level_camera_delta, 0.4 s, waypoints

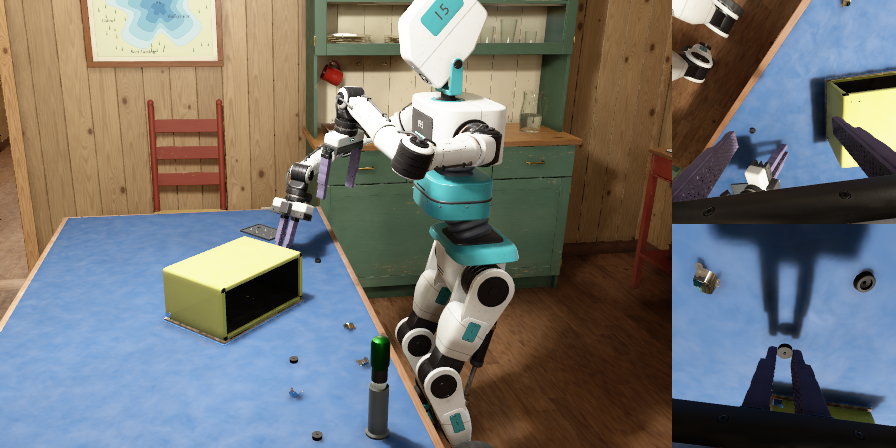R -163 786 1992, -24 91 -35, 82 0 -57, 20. L 6 530 1839, -15 98 11, -57 0 -82, 128. Base. Camera 829, 0 33 95, 100 -1 0

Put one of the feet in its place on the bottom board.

R505491498494506495494 L495502508509497499460
